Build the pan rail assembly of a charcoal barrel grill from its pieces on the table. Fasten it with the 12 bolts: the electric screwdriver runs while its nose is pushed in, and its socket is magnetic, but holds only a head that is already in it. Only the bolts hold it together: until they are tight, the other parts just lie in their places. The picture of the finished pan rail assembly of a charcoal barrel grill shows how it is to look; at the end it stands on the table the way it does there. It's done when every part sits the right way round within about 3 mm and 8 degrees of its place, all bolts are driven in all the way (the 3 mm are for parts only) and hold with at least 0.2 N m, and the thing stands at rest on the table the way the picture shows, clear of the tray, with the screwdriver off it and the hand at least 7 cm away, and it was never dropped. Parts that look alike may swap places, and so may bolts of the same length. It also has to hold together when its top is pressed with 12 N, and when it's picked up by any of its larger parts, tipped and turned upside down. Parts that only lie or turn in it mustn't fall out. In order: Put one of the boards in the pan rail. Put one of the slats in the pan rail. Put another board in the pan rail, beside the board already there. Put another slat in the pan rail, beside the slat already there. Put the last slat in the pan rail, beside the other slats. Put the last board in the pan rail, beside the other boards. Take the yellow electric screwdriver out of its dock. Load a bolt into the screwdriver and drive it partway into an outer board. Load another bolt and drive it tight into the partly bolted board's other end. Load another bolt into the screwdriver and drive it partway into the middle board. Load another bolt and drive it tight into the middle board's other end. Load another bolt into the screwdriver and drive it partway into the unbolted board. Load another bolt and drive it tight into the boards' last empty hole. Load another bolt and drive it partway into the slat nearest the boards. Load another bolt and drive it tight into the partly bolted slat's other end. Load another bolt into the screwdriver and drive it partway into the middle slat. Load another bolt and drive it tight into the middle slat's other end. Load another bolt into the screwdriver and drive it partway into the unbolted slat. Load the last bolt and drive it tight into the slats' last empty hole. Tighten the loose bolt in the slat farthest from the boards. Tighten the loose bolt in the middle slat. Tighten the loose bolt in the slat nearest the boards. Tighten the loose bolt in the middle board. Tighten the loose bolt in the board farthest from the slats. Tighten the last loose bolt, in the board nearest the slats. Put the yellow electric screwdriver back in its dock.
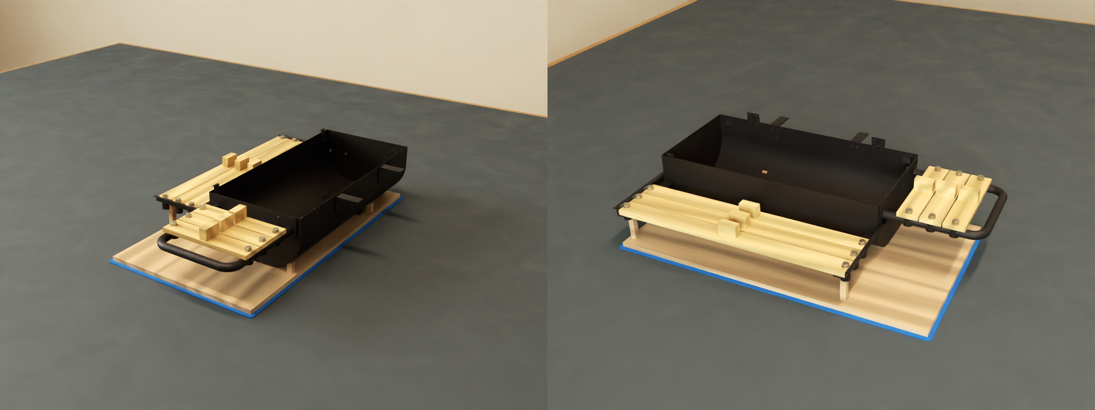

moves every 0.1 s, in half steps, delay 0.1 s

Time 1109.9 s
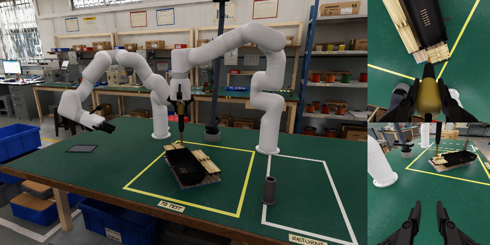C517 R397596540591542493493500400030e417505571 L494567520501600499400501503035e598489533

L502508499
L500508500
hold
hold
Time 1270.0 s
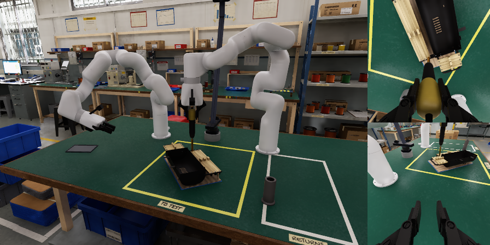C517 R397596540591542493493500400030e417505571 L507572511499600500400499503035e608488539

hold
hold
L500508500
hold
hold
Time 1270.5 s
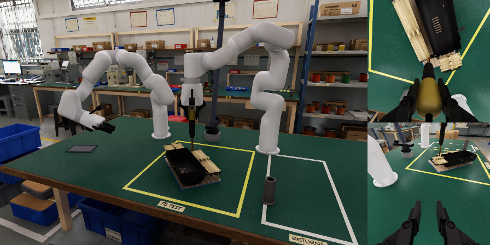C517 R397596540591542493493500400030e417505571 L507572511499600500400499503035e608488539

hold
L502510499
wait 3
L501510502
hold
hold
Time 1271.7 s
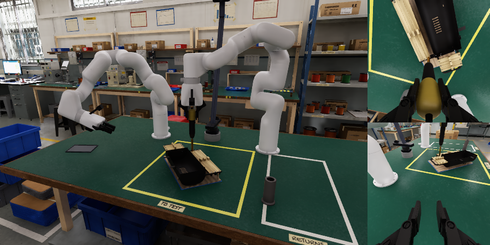C517 R397596540591542493493500400030e417505571 L507572511499600500400499503035e608488539

L503512501
hold
hold
hold
hold
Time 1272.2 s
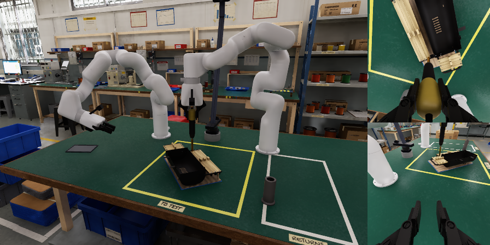C517 R397596540591542493493500400030e417505571 L507572511499600499400499503035e608488539

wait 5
L503510501
L503504501
L503494501
L500482500
L500476500
L498470501
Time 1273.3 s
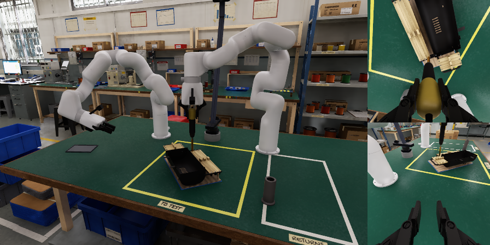C517 R397596540591542493493500400030e417505571 L507570512499600499400499503035e609488540

L498474501
hold
L499496498
hold
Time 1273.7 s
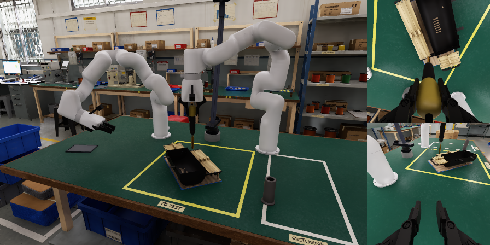C517 R397596540591542493493500400030e417505571 L507567512500600500400500503035e609488540

hold
hold
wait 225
L504496494
L510494488
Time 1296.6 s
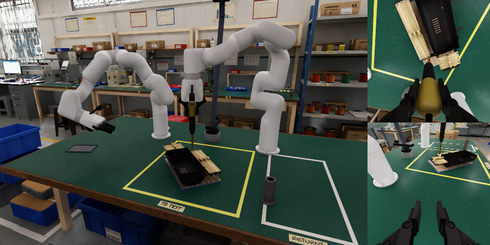C517 R397596540591542493493500400030e417505571 L507567511499600500400499504035e609488540

L522492471500498500500
L531490457500498500500
L544490438500494500500
L555488427500490500500
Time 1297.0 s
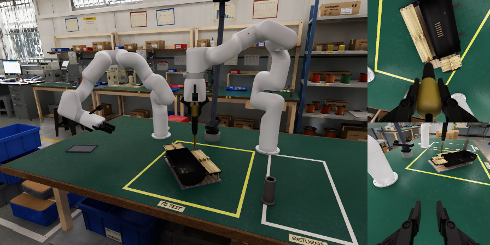C517 R397596540591542493493500400030e417505571 L512566505499600499400499502035e612488542

L564486418500486500500
L569484414500484500500
L568484412500484500500
L567486414499484498500
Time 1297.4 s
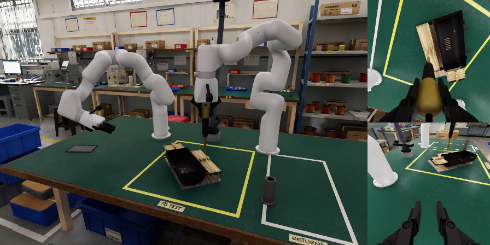C517 R397596540591542493493500400030e417505571 L527563485499600499400499491035e617488544

L564486418499484498500
L565482415500482500500
L565478413500482500500
L565478415500484500500
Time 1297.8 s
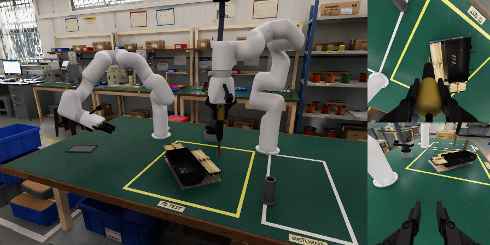C517 R397596540591542493493500400030e417505571 L539560471499600500402499481035e617488543

L565480415498484501500
L567484414498482501500
L564486418499482498500
L563484420499484498500
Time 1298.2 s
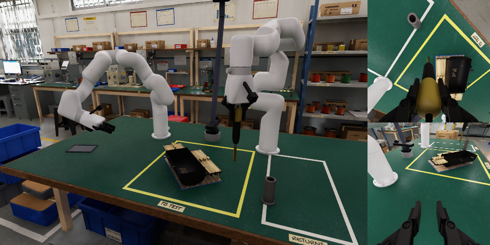C517 R397596540591542493493500400030e417505571 L552557453499600499405499469035e615488540

L565484420500484500500
L567484419500484500500
L562486423500488500500
L555486427498492501500
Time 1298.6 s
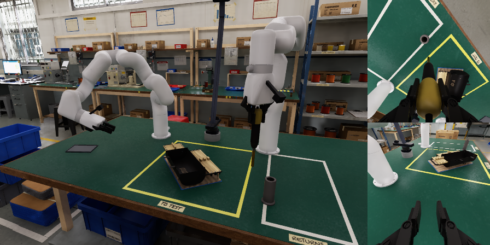C517 R397596540591542493493500400030e417505571 L565554437500600499409499459035e612487533

L545492441
L531496457500498500500
L517504475
L508508487
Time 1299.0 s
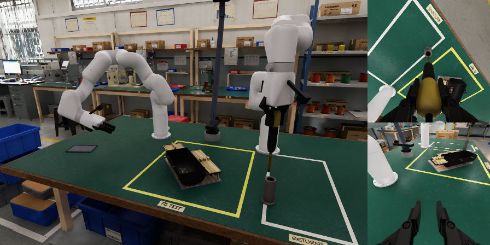C517 R397596540591542493493500400030e417505571 L573553426499600499410499456035e609488527

L501506496
hold
L498498501
hold
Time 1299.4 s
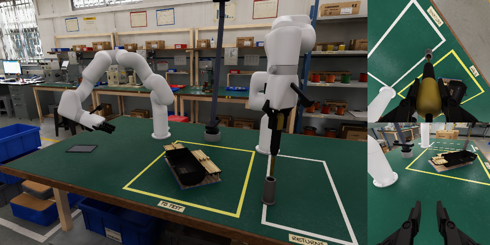C517 R397596540591542493493500400030e417505571 L574555425499600499410499456035e609488526

hold
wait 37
L500504500
L500512500
L501528502
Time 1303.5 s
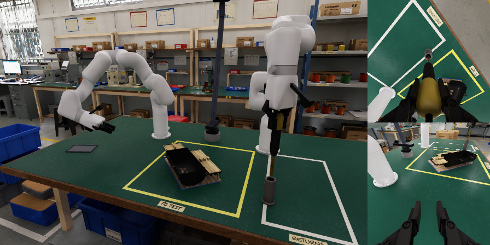C517 R397596540591542493493500400030e417505571 L574556425499600499410499456035e609488526

L500542500
L501556502
L500562500
L500562500
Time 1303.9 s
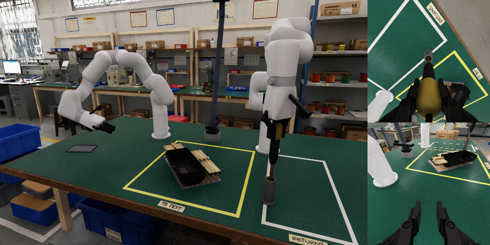C517 R397596540591542493493500400030e417505571 L574568425499600499410499456035e609488526

L498556501
L500542500
L500530500
L500522500
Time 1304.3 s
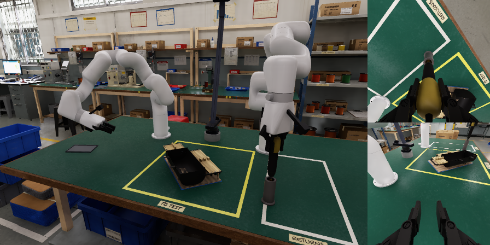C517 R397596540591542493493500400030e417505571 L574577425499600499410499456035e608488524

L501520502
L501518502
L500514500
L500510500
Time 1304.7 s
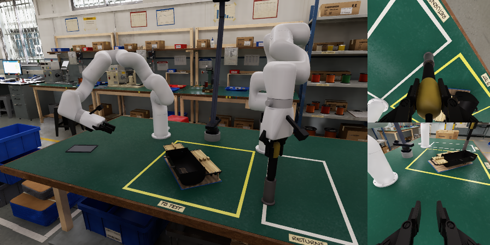C517 R397596540591542493493500400030e417505571 L574580425499600499410499456035e607488523

hold
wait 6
L500500500499500498536
hold
hold
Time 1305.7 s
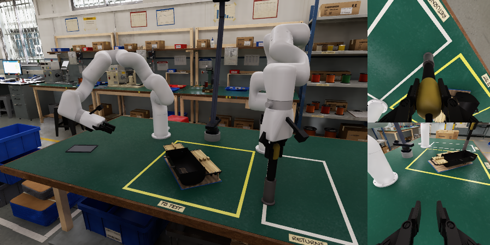C517 R397596540591542493493500400030e417505571 L574581425500600499410499456040e607488523

hold
hold
hold
hold
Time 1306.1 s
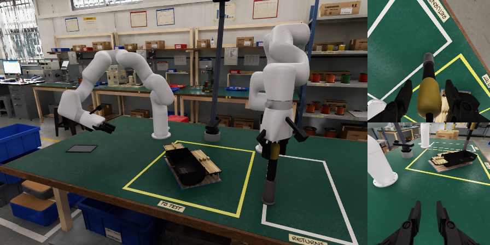C517 R397596540591542493493500400030e417505571 L574581425500600499410499456071e607489523

hold
L500498500
L500490500
L500476500
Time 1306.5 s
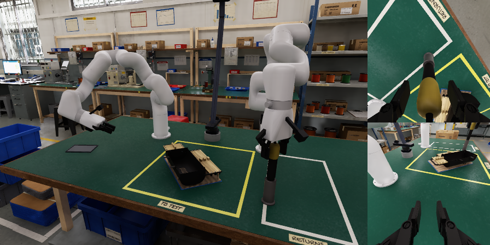C517 R397596540591542493493500400030e417505571 L574580425500600499410499456071e607488523

L500456500
L501442502
L500432500
L498430501
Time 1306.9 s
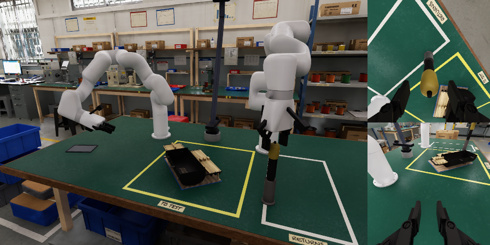C517 R397596540591542493493500400030e417505571 L574569425500600498410499456071e609488526

L498440501
L498452501
L500470500
L500482500
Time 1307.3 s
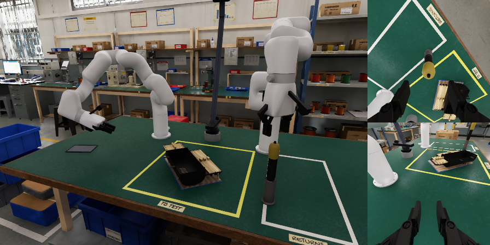C517 R397596540591542493493500400030e417505571 L573559426500600498410499456071e609488527

hold
hold
hold
hold
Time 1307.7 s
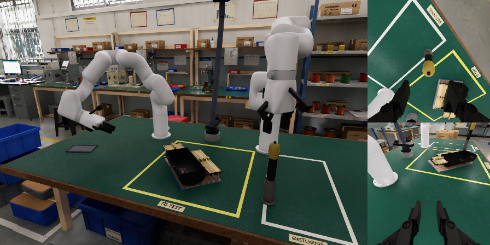C517 R397596540591542493493500400030e417505571 L573559425500600499410499456071e609488527

hold
hold
hold
hold
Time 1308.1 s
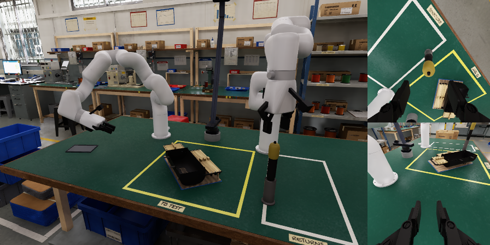C517 R397596540591542493493500400030e417505571 L573559425500600499410499456071e609488527

hold
hold
hold
hold
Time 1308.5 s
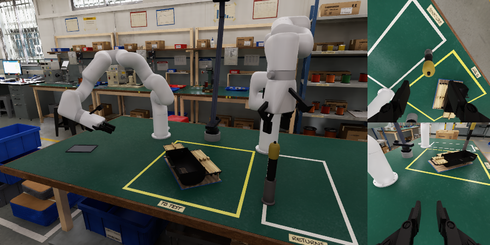C517 R397596540591542493493500400030e417505571 L573559425500600499410499456071e609488527

done
